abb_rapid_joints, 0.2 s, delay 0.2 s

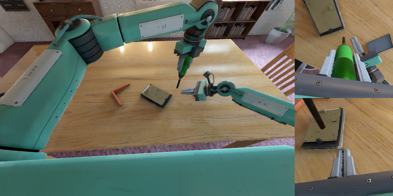R joints 37 71 -58 115 -77 30 -41, 535 -243 61, 39 73 -56, 88 -48 -2, 2. L joints 97 -9 -84 73 -85 97 -75, 535 -194 247, 0 0 -100, 39 -92 0, 35. Torso joints 563. Base. Head -3 54. Camera 128 -7 584, 58 -3 -81, -5 -100 0
T_ROB_R: MoveAbsJ [36.9,70.6,-57.7,115.3,-77.5,30.1,-41.4], vmax, fine, tool0;
T_ROB_R: g_MoveTo 1.7;
T_ROB_L: MoveAbsJ [96.9,-8.7,-83.7,72.7,-85.2,96.9,-75.0], vmax, fine, tool0;
T_ROB_L: g_MoveTo 34.6;
Set_torso [562.6];
Set_base [0.0,0.0,0.0];
Set_head [-3.1,54.1];

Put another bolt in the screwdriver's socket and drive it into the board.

T_ROB_R: MoveAbsJ [24.4,61.8,-42.2,104.3,-49.5,46.5,-80.0], vmax, fine, tool0;
T_ROB_R: g_MoveTo 0.0;
T_ROB_L: MoveAbsJ [96.7,-11.9,-84.3,69.0,-85.7,96.4,-73.5], vmax, fine, tool0;
T_ROB_L: g_MoveTo 0.0;
Set_base [0.0,-0.1,0.0];
